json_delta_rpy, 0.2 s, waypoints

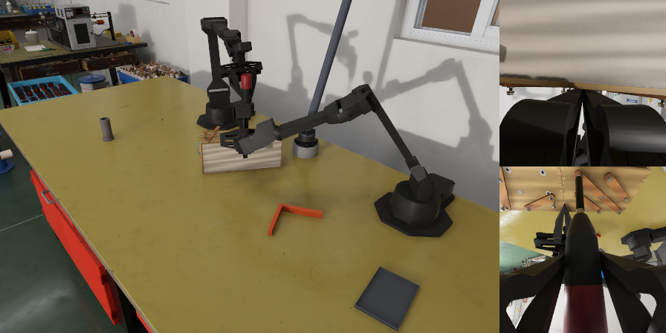R 220 -100 266, 28 68 -68, -92 40 2, 36. L 273 -65 135, -57 -76 -31, 80 -60 -1, 0. Camera 1002 781 664, -58 -64 -50, -74 67 1

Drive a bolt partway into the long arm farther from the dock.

{"right": {"position": {"x": 0.3, "y": 0.8, "z": -2.3}, "rotation": {"roll": -0.2, "pitch": 0.1, "yaw": 0.0}, "grip": 0.39}, "left": {"rotation": {"roll": 0.0, "pitch": -0.1, "yaw": 0.0}}}
